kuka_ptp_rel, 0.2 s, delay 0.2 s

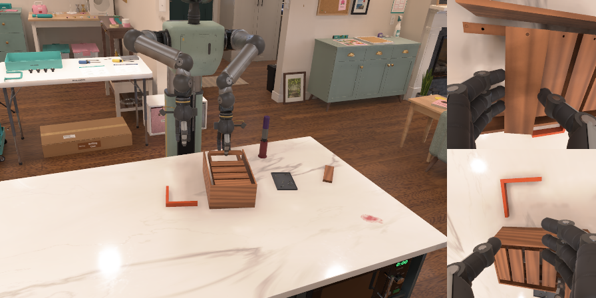R joints 107 28 -115 70 -72 10 -34, 699 -254 1014, 21 -4 -98, -95 24 -21, 52, tips 0 -36 145, 23 33 146, 0 34 147, -23 33 147. L joints 101 -4 -126 68 -53 12 -28, 645 -39 904, 21 -6 -98, 95 -24 22, 39, tips 0 29 144, 23 -27 146, 0 -27 146, -23 -27 146. Torso joints 760. Base. Camera 2082 -688 1729, -81 36 -46, 38 92 5

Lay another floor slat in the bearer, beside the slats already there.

R: GRIP(52.2)
L: PTP_REL {A1 -1.00, A2 -0.66, A3 -0.48, A4 -1.76, A5 0.17, A6 0.73, A7 -0.67}
L: GRIP(24.2)
